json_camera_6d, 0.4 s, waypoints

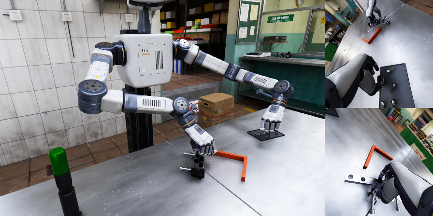R 163 194 781, 3 94 34, 82 17 -55, 4, tips 17 33 106, 18 61 107, 7 44 67, -10 41 60, -21 40 54. L 494 119 922, 2 94 35, 72 -26 65, 7, tips 17 -31 107, 18 -63 108, 6 -43 74, -10 -40 66, -21 -40 59. Camera 474, -2 -94 -35
{"right": {"position": [0.163, 0.194, 0.781], "rotation": [0.574, -0.300, 0.762, 0.818, 0.173, -0.549], "gripper": 0.004, "thumb": [0.017, 0.033, 0.106], "index": [0.018, 0.061, 0.107], "middle": [0.007, 0.044, 0.067], "ring": [-0.010, 0.041, 0.060], "little": [-0.021, 0.040, 0.054]}, "left": {"position": [0.494, 0.119, 0.922], "rotation": [-0.695, -0.233, 0.680, 0.719, -0.256, 0.647], "gripper": 0.007, "thumb": [0.017, -0.031, 0.107], "index": [0.018, -0.063, 0.108], "middle": [0.006, -0.043, 0.074], "ring": [-0.010, -0.040, 0.066], "little": [-0.021, -0.040, 0.059]}}

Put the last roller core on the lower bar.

{"right": {"position": [0.162, 0.197, 0.781], "rotation": [0.574, -0.300, 0.762, 0.818, 0.172, -0.549], "gripper": 0.001, "thumb": [0.018, 0.036, 0.105], "index": [0.019, 0.058, 0.106], "middle": [0.007, 0.044, 0.066], "ring": [-0.010, 0.041, 0.060], "little": [-0.020, 0.040, 0.055]}, "left": {"position": [0.494, 0.119, 0.922], "rotation": [-0.695, -0.233, 0.680, 0.718, -0.255, 0.647], "gripper": 0.007, "thumb": [0.017, -0.031, 0.107], "index": [0.018, -0.063, 0.108], "middle": [0.006, -0.043, 0.074], "ring": [-0.010, -0.041, 0.066], "little": [-0.021, -0.040, 0.059]}}
